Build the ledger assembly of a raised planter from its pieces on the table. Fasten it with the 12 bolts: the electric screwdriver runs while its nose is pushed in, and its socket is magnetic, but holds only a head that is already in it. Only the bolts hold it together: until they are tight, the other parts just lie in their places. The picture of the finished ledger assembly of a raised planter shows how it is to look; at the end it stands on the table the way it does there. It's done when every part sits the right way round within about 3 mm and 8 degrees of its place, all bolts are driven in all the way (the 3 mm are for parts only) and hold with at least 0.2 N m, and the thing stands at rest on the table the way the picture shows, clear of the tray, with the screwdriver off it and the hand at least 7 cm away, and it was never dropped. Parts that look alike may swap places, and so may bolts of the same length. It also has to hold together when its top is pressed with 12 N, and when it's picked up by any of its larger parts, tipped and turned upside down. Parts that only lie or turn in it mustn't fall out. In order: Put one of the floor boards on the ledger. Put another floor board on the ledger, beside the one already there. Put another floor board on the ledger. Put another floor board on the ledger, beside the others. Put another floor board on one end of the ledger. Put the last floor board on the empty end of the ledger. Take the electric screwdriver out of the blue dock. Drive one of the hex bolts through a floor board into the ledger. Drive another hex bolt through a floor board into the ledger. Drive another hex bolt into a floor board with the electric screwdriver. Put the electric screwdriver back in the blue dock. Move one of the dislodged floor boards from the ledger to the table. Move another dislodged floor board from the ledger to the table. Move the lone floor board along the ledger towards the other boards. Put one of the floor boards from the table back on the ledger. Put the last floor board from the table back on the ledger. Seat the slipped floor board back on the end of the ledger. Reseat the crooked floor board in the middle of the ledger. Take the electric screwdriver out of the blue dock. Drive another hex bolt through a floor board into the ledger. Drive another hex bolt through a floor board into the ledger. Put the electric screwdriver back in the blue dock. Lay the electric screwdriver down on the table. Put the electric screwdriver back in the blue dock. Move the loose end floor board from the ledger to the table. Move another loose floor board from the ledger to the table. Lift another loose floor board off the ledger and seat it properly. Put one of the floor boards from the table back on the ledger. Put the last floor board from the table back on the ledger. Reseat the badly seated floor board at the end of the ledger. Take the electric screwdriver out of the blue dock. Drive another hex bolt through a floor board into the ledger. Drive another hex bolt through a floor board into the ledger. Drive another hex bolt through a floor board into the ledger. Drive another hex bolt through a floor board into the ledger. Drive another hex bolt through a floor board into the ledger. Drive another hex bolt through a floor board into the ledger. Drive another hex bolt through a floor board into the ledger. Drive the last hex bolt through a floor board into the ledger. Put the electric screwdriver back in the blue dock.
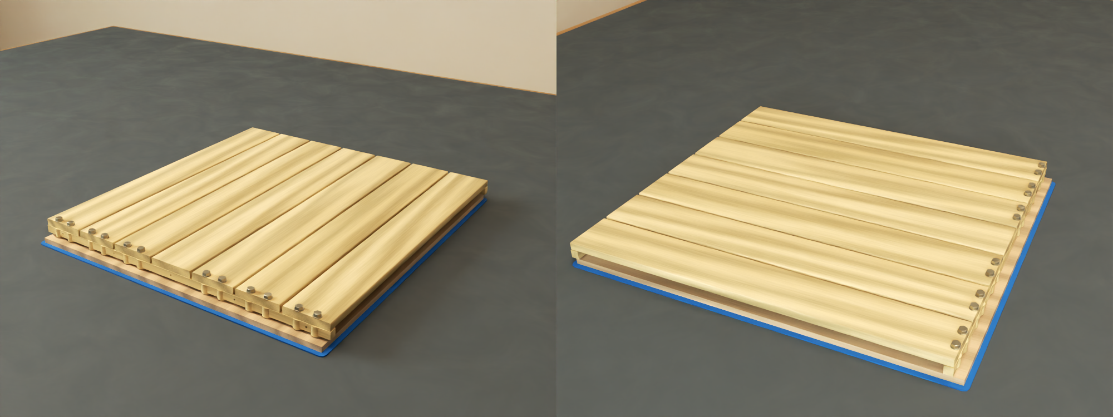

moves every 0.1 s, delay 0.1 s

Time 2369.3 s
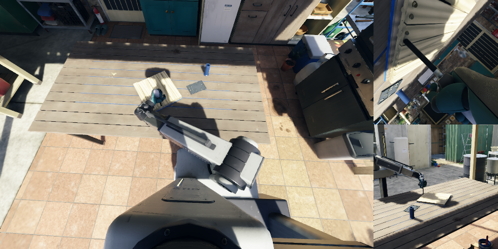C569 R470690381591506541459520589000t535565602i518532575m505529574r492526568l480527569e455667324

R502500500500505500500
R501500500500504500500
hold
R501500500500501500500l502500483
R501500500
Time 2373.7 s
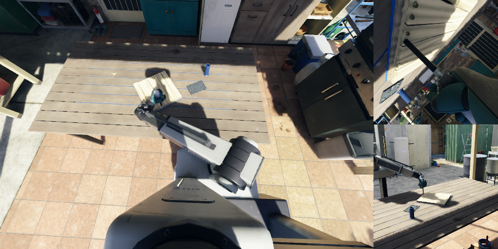C569 R470691381592506539461520590000t535565602i518532575m505529574r492526568l480527569e454668325

R501500500500504500500
hold
R501500500
Rt499502499l503500483
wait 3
Rt498502500
hold
Rl502500483
Rt498502499
hold
hold
Rt498503498
hold
R500499501
hold
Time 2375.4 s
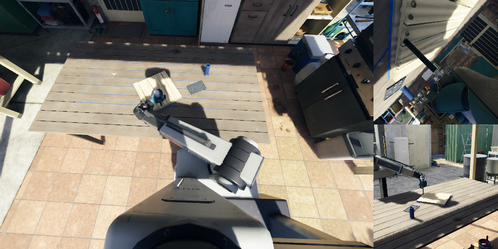C569 R470691380593506536463520591000t535565602i518532575m505529574r492526568l480527569e453668325

Rr499501486
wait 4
R501500503499496501500r500502487l503500483
R499500507499485501500
R497500509500475501500
R495501511500470501500
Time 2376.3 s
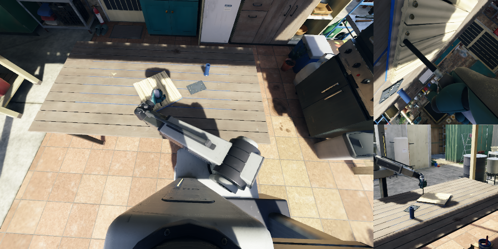C569 R469691383587506550450521584000t535565602i518532575m505529574r492526568l480527569e460668322

R493501511500470501500
R491500510500469500500t498503498l502500483
R490500509500468500500
R491500508500469501500
R492500506500473501500
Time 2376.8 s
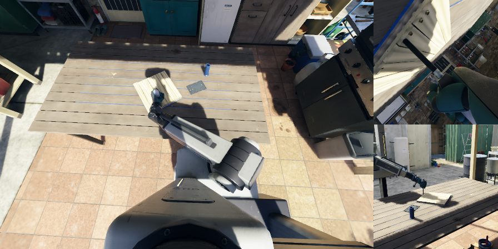C569 R461691389542506591411521540000t534566601i518532575m505529574r492526568l480527569e481666319

R496500503500484501500
hold
Rt498502499
R500500502500500500500
hold
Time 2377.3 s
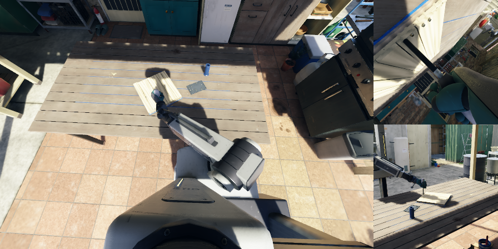C569 R459691390529506596406521527000t534566601i518532575m505529574r492526568l480527569e486666320

hold
hold
hold
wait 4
R501499501
R501498501r500502487l503500483
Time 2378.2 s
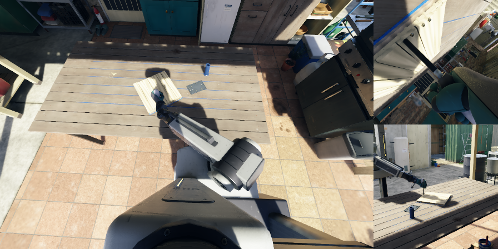C569 R459691390529507596406521527000t534566601i518532575m505529574r492526568l480527569e486666320

R501497501
R501495500
R501494500
R501495501l502500483
R501497501
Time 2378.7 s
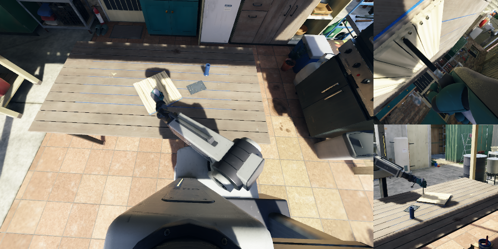C569 R459689390529506596406521527000t534566601i518532575m505529574r492526568l481527569e487664320

Rt498501499
hold
hold
Rt498502500
hold
hold
Rr499502487
R501499501
hold
hold
hold
Rl502500483
Rt499502498
hold
hold
hold
Rr500502487
hold
hold
hold
Rt499502500
hold
hold
hold
hold
hold
Rt499502498
hold
hold
hold
hold
hold
hold
hold
Rr499502487
hold
hold
hold
hold
Rt499502500
hold
Rr500502487
Rt499502499
hold
Rt499502498
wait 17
Rt499501500r499502487
hold
hold
hold
Rt499502499
hold
hold
hold
Rr500502487
hold
hold
hold
hold
hold
hold
Rt499502498
hold
hold
R504499500500506500500t499502499
R507500499500513500500
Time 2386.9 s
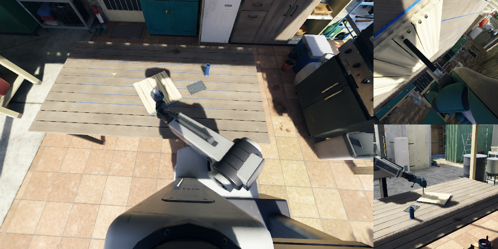C569 R460689390530506595406521528000t535566601i518532575m505529574r492526568l480527569e486664319

R507501497499517501500
R507501497499518501500
R506500496499519500500t499502500
R507500496499519500500
R507499495499519500500
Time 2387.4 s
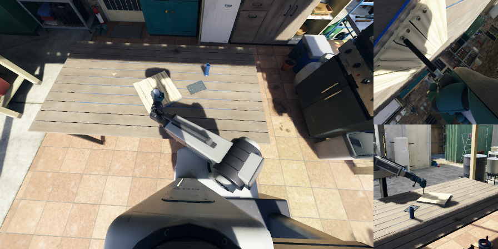C569 R464689387558506581419520556000t535565602i518532575m505529574r492526568l480527569e474665318

R506499495499519500500t499502499
R506499495500519500500
R505499495500518500500
R505499495499518500500
R506499494499519500500
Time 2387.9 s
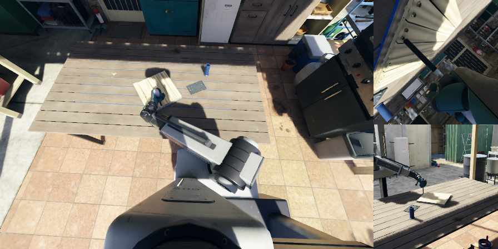C569 R468689383583506555445521581000t536565602i518532575m505529574r492526568l480527569e461666321

R506499494500519501500l503500483
R504499494500519501500t499502498
R503499494500519500500
R502500494500518500500
R501500496499512500500l502500483
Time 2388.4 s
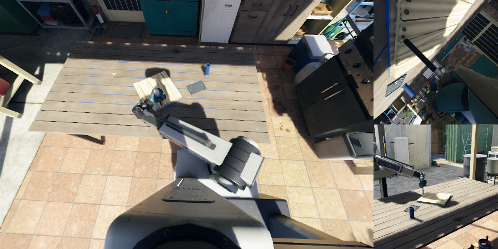C569 R471689378597506524475520595000t535566601i518532575m505529574r492526568l481527569e449667328

hold
R501499501500502501500
hold
hold
Rt498501500l502500484
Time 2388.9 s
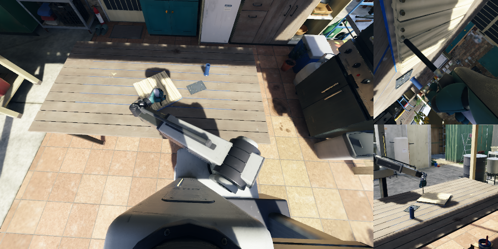C569 R471689378598506519480520596000t535565602i518532575m505529574r492526568l480527569e447667329

hold
Rr499503487
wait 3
Rr499502487
R501501501t499501499
R501503501499500500500
R501503501
Rr500502487
hold
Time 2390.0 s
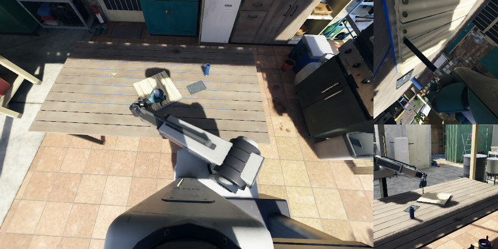C569 R471690378598506519480521596000t535565601i518532575m505529574r491526568l480527569e447668329

hold
hold
Rt499502500
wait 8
R500500501
hold
Rt499502498
R501501501r500501487
hold
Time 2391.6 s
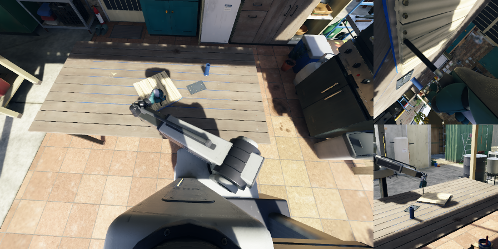C569 R471690378598506519480521596000t535565602i518532575m505529574r492526568l480527569e447668329

R500500501
R500500501
hold
R501501501
hold
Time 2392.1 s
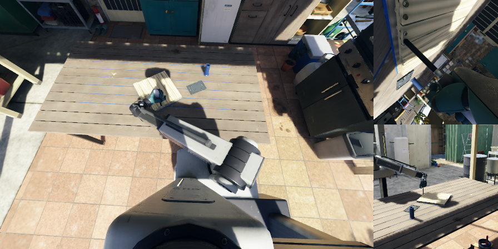C569 R470690378598506519480521596000t535566601i518532575m505529574r492526568l480527569e447668330

R501500501t499501500
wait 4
Rl502500483
hold
hold
hold
R502500502
hold
R501500501500501500500
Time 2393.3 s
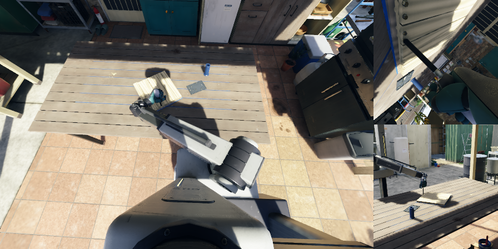C569 R471690378598506519480521596000t535565602i518532575m505529574r492526568l480527569e447668330

R501500499500503500500
R501499498500504500500
R501499498500505501500
R501500498500505501500
R502500499500504500500r499501488
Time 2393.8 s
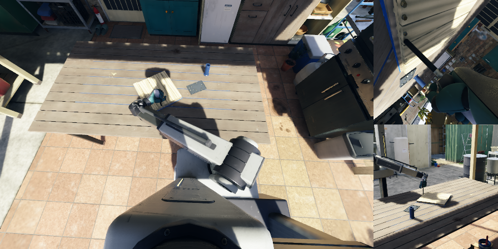C569 R471691376599506512487521597000t535565602i518532575m505529574r492526568l480527569e445668331

R502501500t499501500
R502501502499498501500l503500483
R501501503499496500500
R501500504500495500500t498501500
R500500503500495500500l502500483
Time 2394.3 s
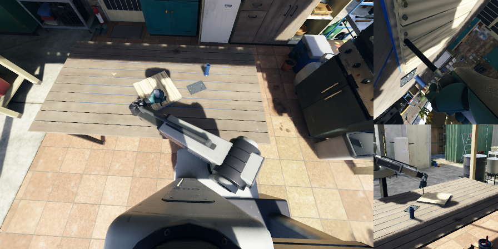C569 R471691377599506515484521597000t535565602i518532575m505529574r491526568l480527569e446669331

R500500503500495500500t498501499
R500501502500495500500
R500501502499495500500
R501500502499496500500r500502488
R501500502500496500500t499501500
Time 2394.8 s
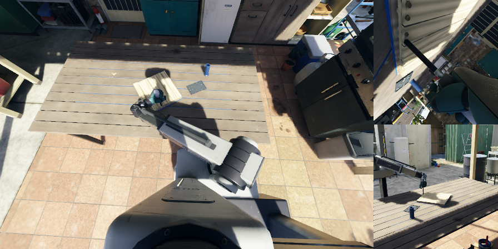C569 R470691379597507524475521595000t535565602i518532575m505529574r491526568l480527569e448668329

R501500502500496500500
R502500502
R502500501500501500500
R501500500500503500500
R501500500500504500500
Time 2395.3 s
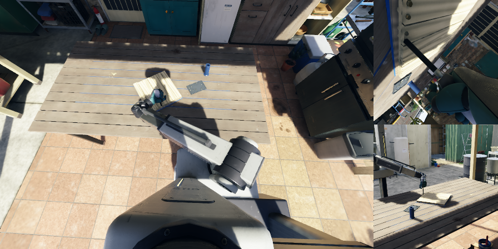C569 R471691379597507524475521595000t535565602i518532575m505529574r492526568l480527569e449668328

R500500499500505499500
Rt499501499
R501500500r500502488
hold
hold
